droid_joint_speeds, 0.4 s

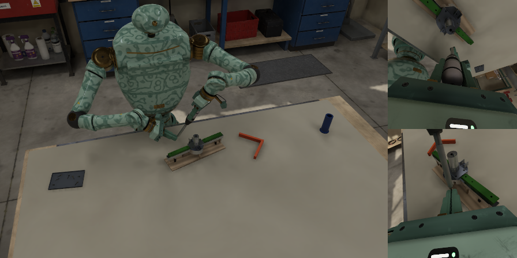R joints 53 37 -65 120 -137 52 -19, 437 20 95, 22 80 -56, 96 -27 1, 2. L joints 87 41 -62 108 138 -108 -36, 462 105 233, -13 -46 -88, 71 -67 24, 36. Torso joints 250. Base. Camera 1556 -194 1159, -72 20 -66, 27 96 0

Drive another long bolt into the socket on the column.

[0.00, 0.00, 0.00, 0.00, 0.00, 0.00, 0.00, 1.00, -0.08, -0.02, 0.11, 0.03, 0.00, -0.08, -0.42, 0.76, 0.000, 0.000, 0.000, 0.000]
